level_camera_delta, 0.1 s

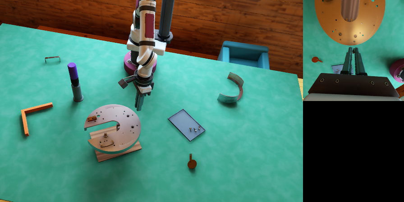R 11 887 692, -8 99 -7, -40 3 92, 7. Camera 1042, 6 77 63, 100 -7 0

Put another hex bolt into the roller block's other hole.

R464492491505514489493
